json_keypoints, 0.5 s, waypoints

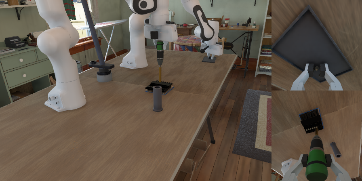R 423 -42 1015, 0 1 -100, 94 -35 -1, 35. L 533 694 779, 0 0 -100, -84 54 0, 13. Camera 875 -1063 1251, -47 79 -39, 87 49 -6
{"right": {"points": [423.4, -43.0, 1134.9, 397.3, -32.3, 1015.1, 448.5, -51.3, 1014.7]}, "left": {"points": [532.9, 693.8, 898.6, 519.1, 703.1, 778.6, 547.0, 685.2, 778.6]}}

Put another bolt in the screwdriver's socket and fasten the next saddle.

{"right": {"points": [423.4, -43.0, 1135.9, 401.8, -33.9, 1016.1, 444.1, -49.6, 1015.8]}, "left": {"points": [538.8, 697.6, 903.8, 526.2, 708.4, 783.8, 551.8, 687.4, 783.8]}}
